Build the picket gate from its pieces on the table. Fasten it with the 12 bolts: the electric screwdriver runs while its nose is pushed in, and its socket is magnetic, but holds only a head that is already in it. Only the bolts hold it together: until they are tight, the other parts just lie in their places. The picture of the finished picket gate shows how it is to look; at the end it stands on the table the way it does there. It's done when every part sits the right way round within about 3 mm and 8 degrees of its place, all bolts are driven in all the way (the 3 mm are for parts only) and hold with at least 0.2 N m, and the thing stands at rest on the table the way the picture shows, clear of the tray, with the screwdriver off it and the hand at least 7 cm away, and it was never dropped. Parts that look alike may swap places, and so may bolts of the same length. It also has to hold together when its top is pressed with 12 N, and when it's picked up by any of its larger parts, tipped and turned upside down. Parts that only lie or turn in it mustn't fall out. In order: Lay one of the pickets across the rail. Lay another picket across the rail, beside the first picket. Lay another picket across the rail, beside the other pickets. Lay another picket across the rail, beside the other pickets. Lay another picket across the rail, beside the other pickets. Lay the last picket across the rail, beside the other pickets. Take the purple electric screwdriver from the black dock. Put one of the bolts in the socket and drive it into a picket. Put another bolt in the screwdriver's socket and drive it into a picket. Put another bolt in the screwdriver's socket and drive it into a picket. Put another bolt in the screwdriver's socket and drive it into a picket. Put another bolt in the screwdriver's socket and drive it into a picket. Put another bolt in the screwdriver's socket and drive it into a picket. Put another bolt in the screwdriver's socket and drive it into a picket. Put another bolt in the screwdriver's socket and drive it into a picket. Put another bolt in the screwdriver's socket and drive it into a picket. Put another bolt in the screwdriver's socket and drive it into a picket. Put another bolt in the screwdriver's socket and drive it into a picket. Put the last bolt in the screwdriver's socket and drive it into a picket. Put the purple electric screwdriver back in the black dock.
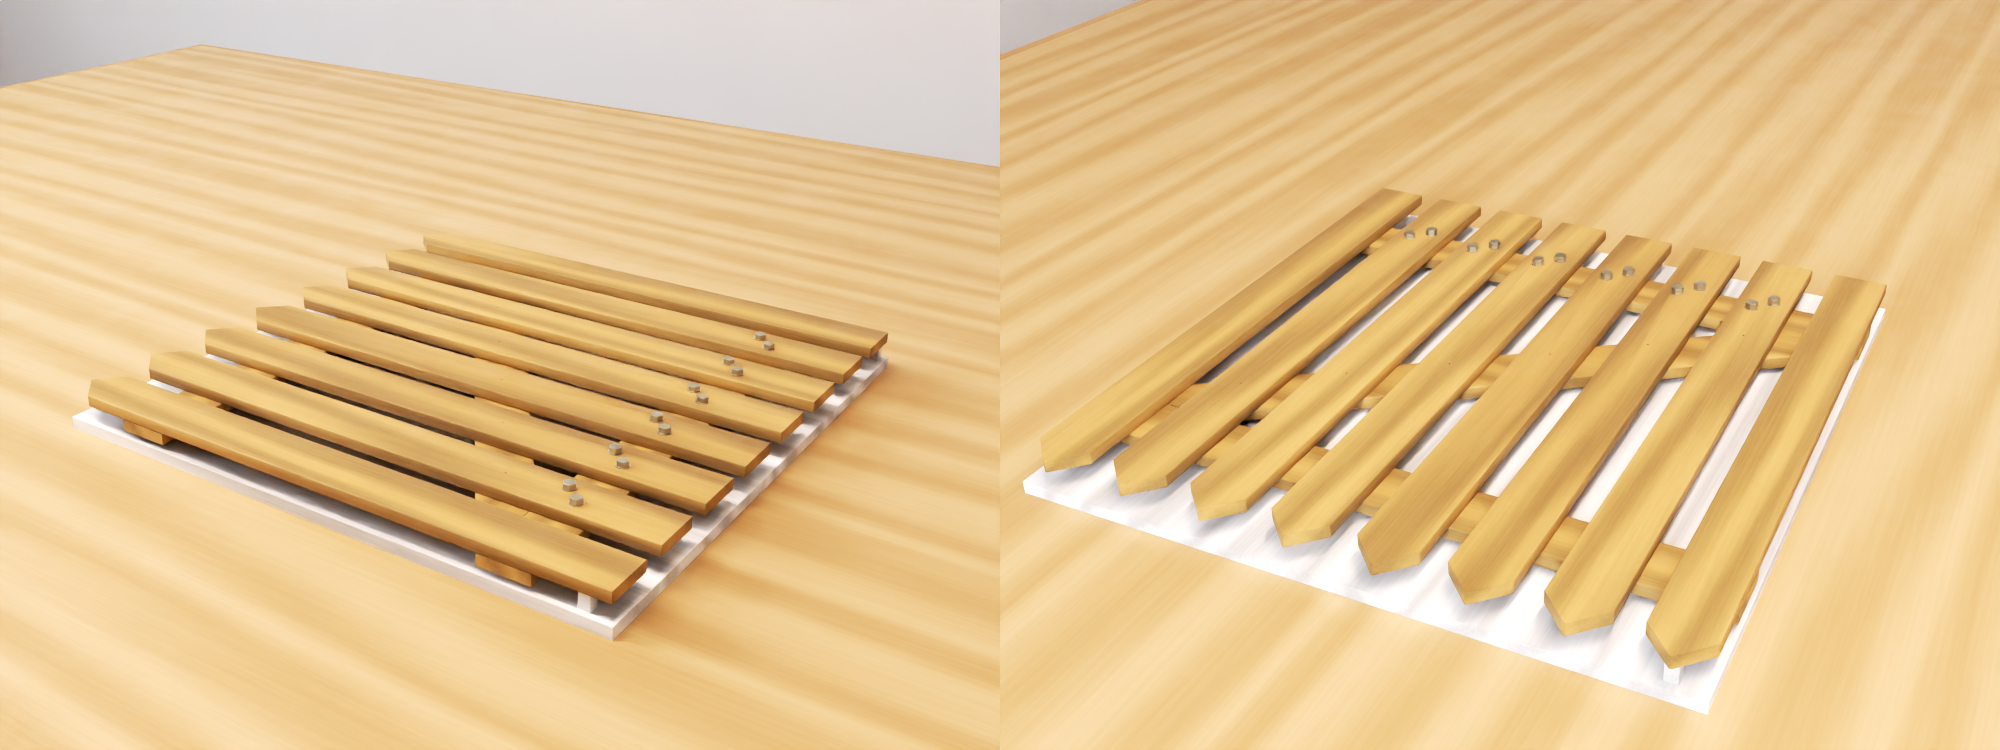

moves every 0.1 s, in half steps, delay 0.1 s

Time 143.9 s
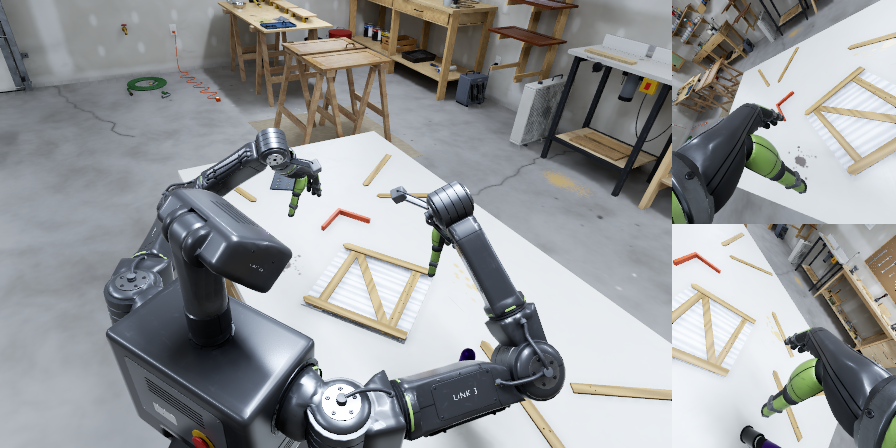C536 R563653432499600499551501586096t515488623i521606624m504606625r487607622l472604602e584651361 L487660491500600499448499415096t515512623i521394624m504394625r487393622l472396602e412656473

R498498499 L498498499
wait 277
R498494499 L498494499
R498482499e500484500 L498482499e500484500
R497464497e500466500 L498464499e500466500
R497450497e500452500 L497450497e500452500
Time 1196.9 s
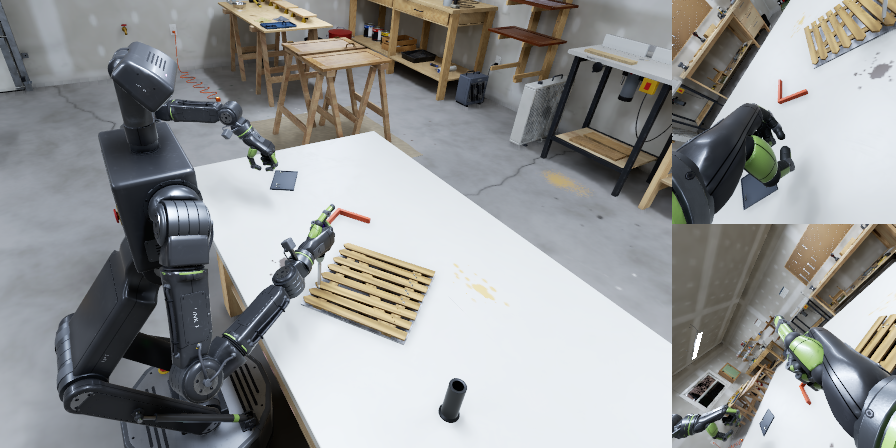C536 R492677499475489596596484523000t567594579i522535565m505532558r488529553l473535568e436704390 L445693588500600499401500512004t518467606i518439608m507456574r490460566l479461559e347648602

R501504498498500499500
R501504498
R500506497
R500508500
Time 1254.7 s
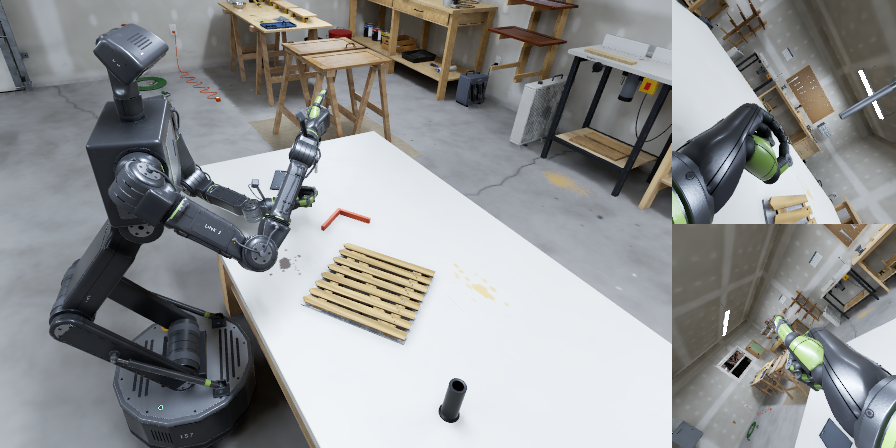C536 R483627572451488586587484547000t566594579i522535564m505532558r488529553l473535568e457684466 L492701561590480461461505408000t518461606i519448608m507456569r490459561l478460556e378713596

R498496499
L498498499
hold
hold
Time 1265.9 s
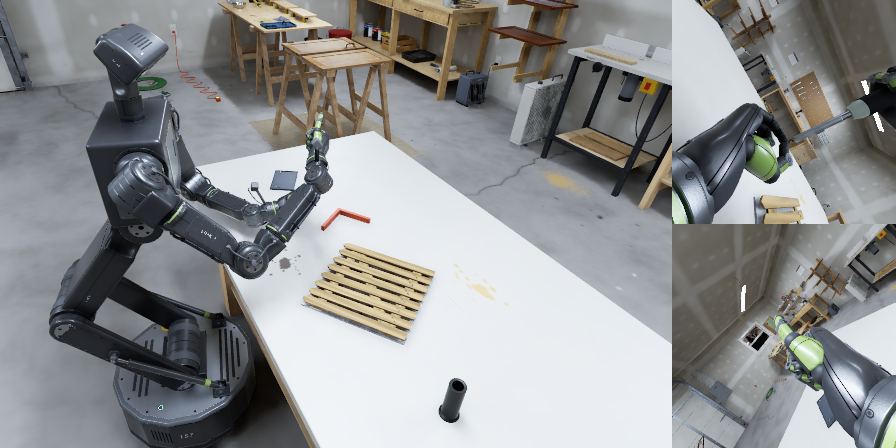C536 R480645569430488571572484568000t566594579i522535564m505532558r488529553l473535568e450692469 L493701559590476464463501407000t518460606i519448608m507456569r490459561l478460556e379714593

hold
hold
hold
hold
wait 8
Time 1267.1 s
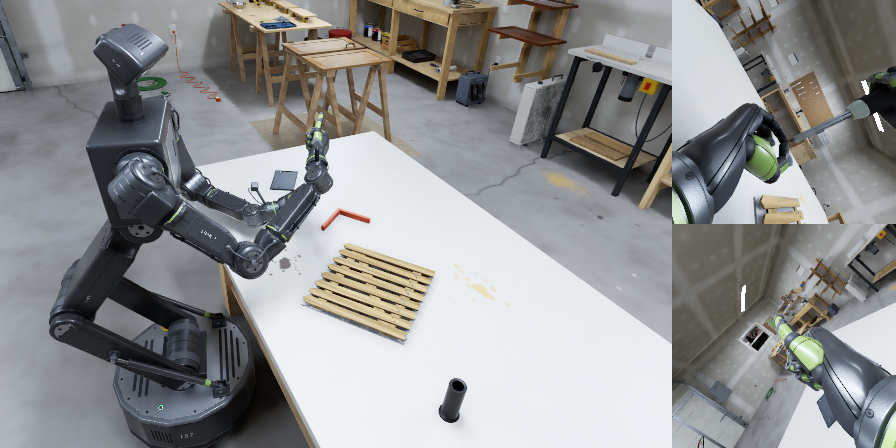C536 R480645569430488571572484568000t566594579i522535564m505532558r488529553l473535568e450692469 L493701559590476464463501407000t518460606i519448608m507456569r490459561l478460556e379714593

hold
hold
hold
hold
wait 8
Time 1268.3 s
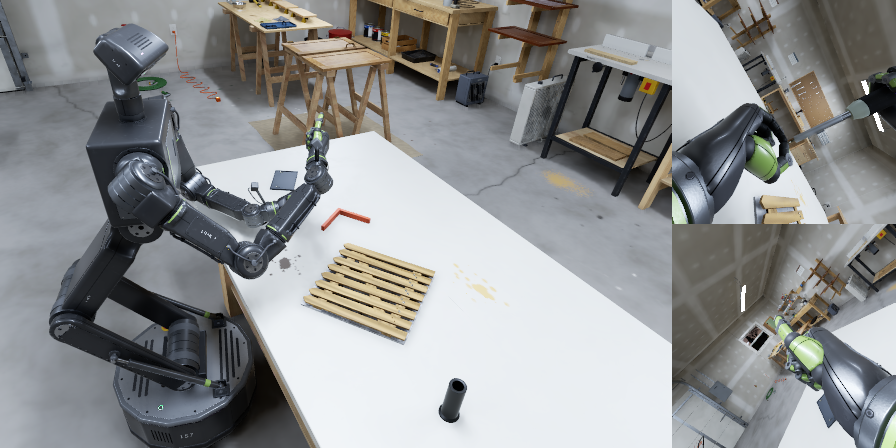C536 R480645569430488571572484568000t566594579i522535564m505532558r488529553l473535568e450692469 L493701559590476464463501407000t518460606i519448608m507456569r490459561l478460556e379714593

hold
hold
hold
hold
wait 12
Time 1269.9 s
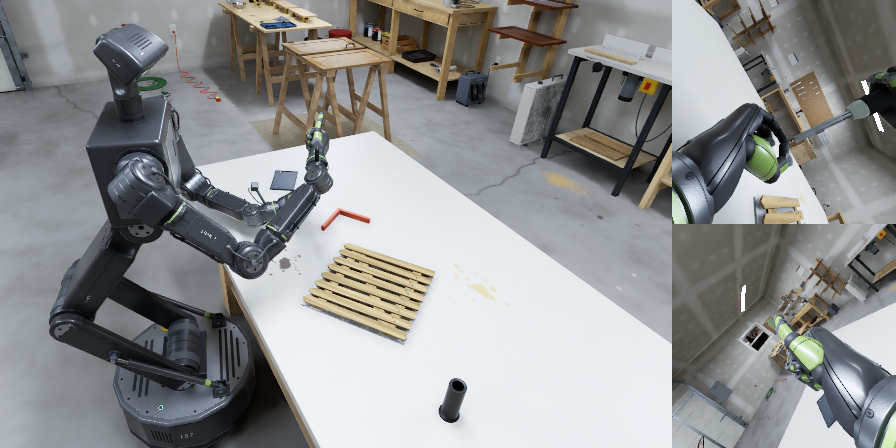C536 R480645569430488571572484568000t566594579i522535564m505532558r488529553l473535568e450692469 L493701559590476464463501407000t518460606i519448608m507456569r490459561l478460556e379714593

hold
hold
hold
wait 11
Lt500499500i500502498
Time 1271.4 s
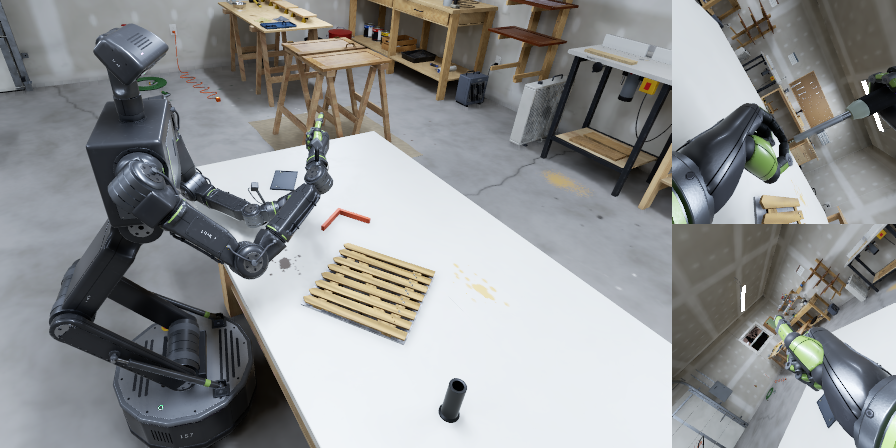C536 R480645569430488571572484568000t566594579i522535564m505532558r488529553l473535568e450692469 L493701559590476464463501407000t518460606i519448608m507456569r490459561l478460556e379714593

hold
hold
hold
Lt500498499i500502499
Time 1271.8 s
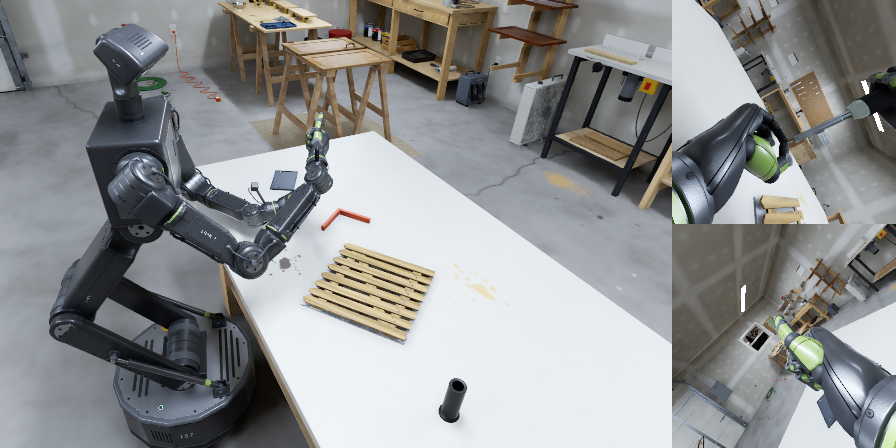C536 R480645569430488571572484568000t566594579i522535564m505532558r488529553l473535568e450692469 L493701559590476464463501407000t518460606i519449607m507456569r490459561l478460556e379714593

hold
hold
hold
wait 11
R498496499 Lt500499499i500501499
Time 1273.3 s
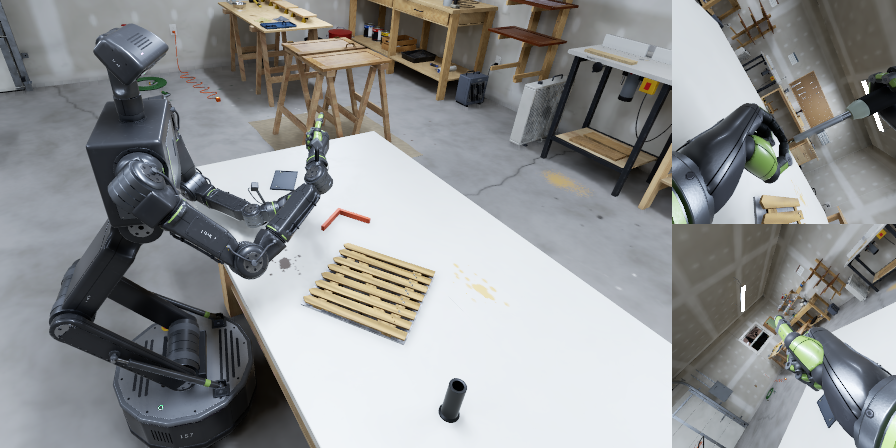C536 R480645569430488571572484568000t566594579i522535564m505532558r488529553l473535568e450692469 L493701559590476464463501407000t517460606i519449607m507456569r490459561l478460556e379714593

R498488499 Lt500499500i500501500
R498482499e511488496 Lt500501500i500499500
R498476499 L496498502502502501500t500506501i499492500m500500502r500500502l500500502
R497476500 L496498505506504502500t500504500i499494500
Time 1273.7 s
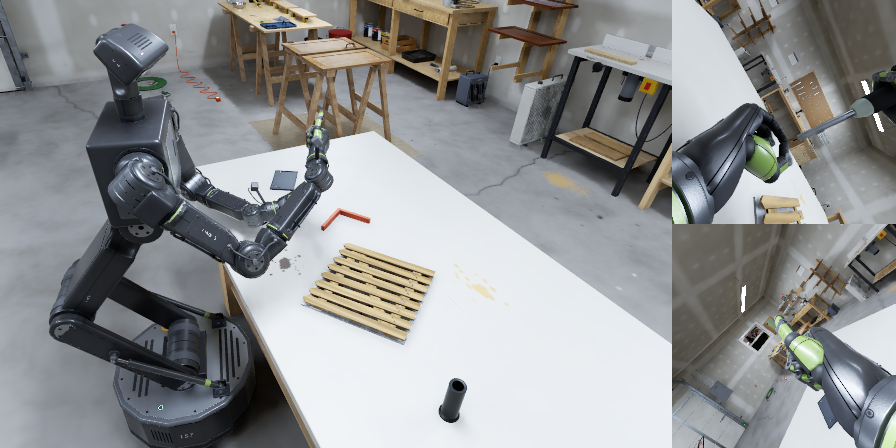C536 R480643569430488571572484568000t566594579i522535564m505532558r488529553l473535568e452690469 L493701560590477464463501407000t517461607i519446607m507456569r490459562l478460556e379714593

R497480500500502497500 L494496511512510505500m499500502r500500502
R497488500498504499500 L491496514519514508500m499500502r500500502l500500502
R497490500498504499500 L490496518525518510500m500500502r500500502
R497490500 L489498520528520510500m500500502r500500502l501500501
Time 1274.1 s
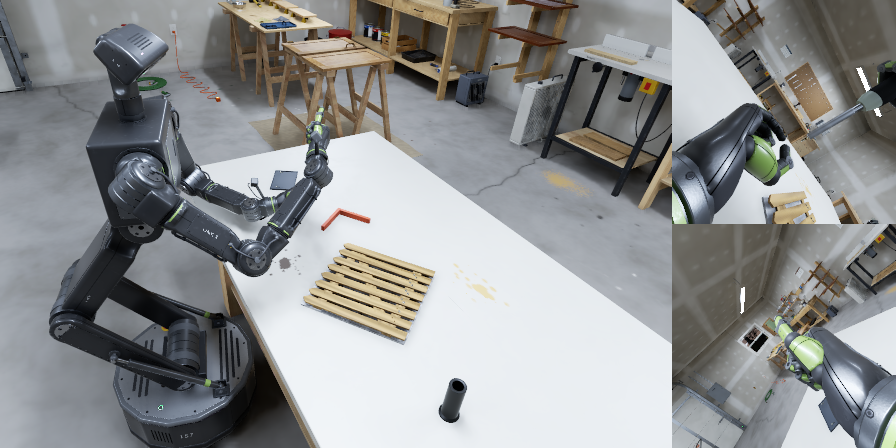C536 R480640569432488572573484567000t566594579i522535564m505532558r488529553l473535568e453689468 L492701561588485455456508411000t517464606i518442608m506456572r490459564l478461559e377712599

R499490502500502500500 L489496522528522510500m500500502
R499490502500504500500 L489496522528522510500
R497490500 L491494521528522510500
R498490499498504499500 L491496521529522508500
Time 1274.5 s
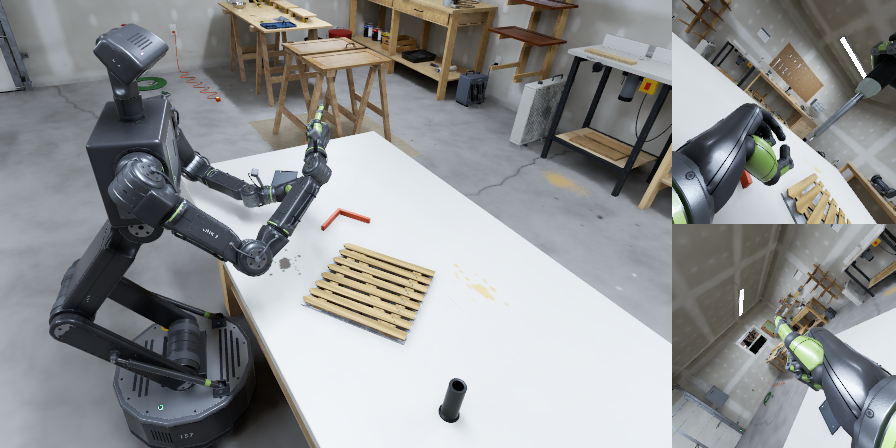C536 R480639570433488574574484565000t566594579i522535564m505532558r488529553l473535568e453689468 L489701566580503440441522422000t517464606i518442608m506456574r490459566l479460559e374706613

R498490499 L491496521529522508500
R498492499500504500500 L489496520529522508500
R498492499 L489496520529524508500
R500492497500504500500 L491496521531524507500
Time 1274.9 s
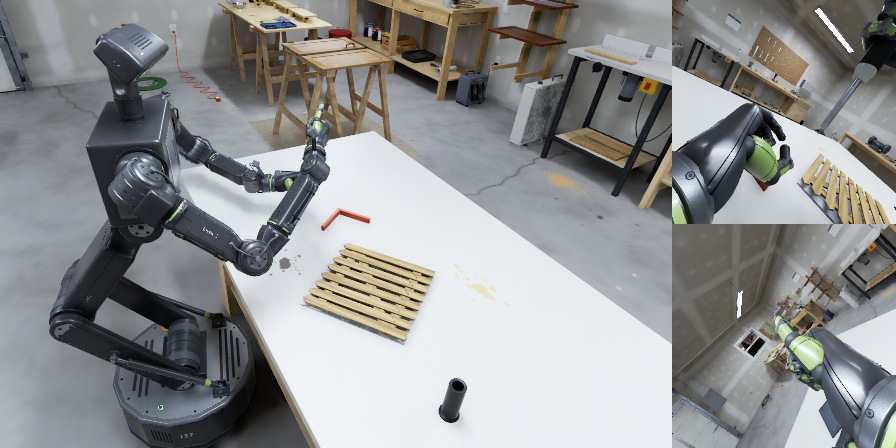C536 R480637570435488575576484563000t566594579i522535564m505532558r488529553l473535568e454688467 L487702570568522430428533439000t517464606i518442608m506456574r490459566l479460559e374696627

R500490497 L491498521529524506500
R498490499500502497500 L492498519529524506500
R498490499500502497500 L489500520529524506500
R498490499498504499500 L488498521529524506500
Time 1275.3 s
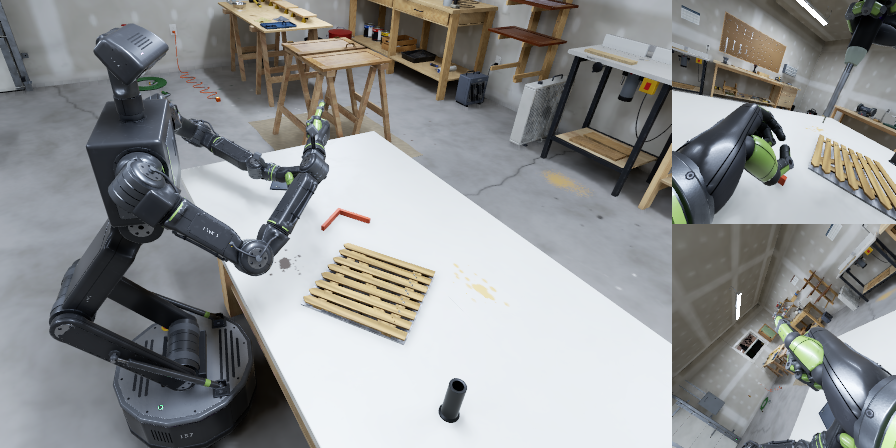C536 R481636571437488576577484562000t566594579i522535564m505532558r488529553l473535568e454688467 L485702574554540426417540461000t517464606i518442608m506456574r490459566l479460559e375683638

R498490499500504500500 L488500521529524503500
R497490497500504500500 L489498522529524503500
R498492499 L489500522529524503500
R500490497498504499500 L488500524528524500500
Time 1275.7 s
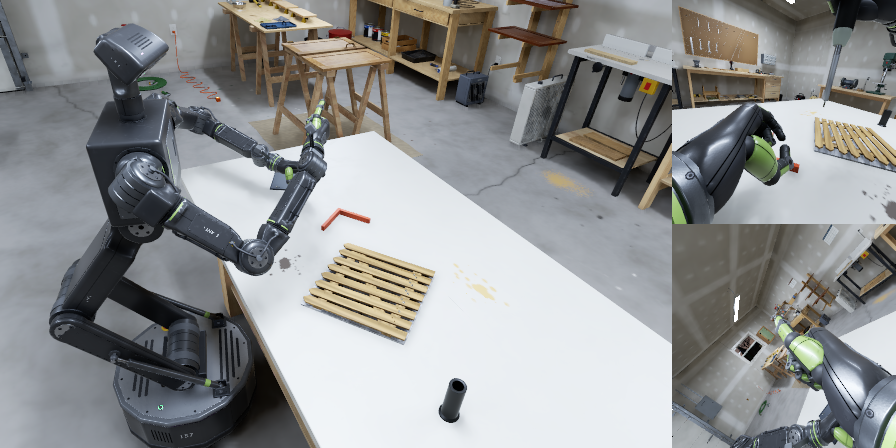C536 R481635571439488578579484559000t566594579i522535564m505532558r488529553l473535568e455687466 L482704580538559429411543488000t517464606i518442608m506456574r490459566l479460559e376671645

R500490497 L487504523528526500500
R497490497 L485504524528526500500
R498490499500504500500 L484504526527526499500
R498490499 L483504527527526499500
